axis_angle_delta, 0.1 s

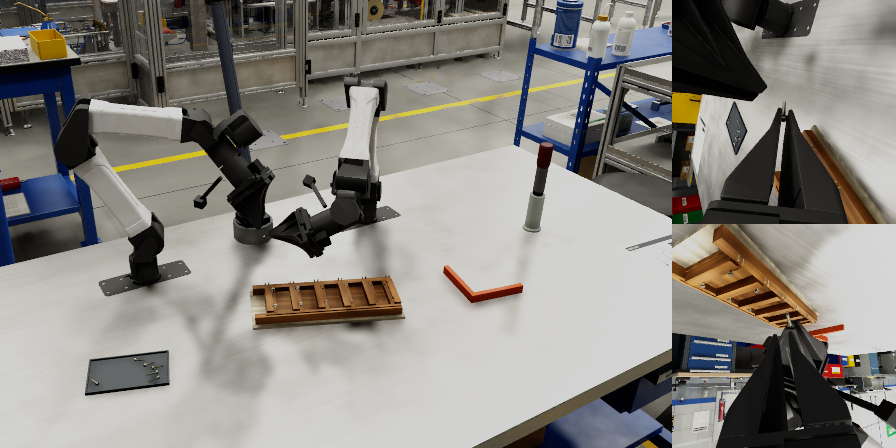R 191 -76 145, 53 42 -74, -72 68 -13, 10. L 212 -45 123, -36 -82 -44, -8 50 -86, 6. Camera 1417 -640 873, -75 47 -48, 52 85 2

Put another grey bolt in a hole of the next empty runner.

right position: 2.8 -1.6 0.0; rotation: -0.65 0.18 -0.73 4.8; gripper: 1.4
left position: 1.6 -0.5 -1.5; rotation: 0.63 -0.77 0.09 9.1; gripper: 0.2
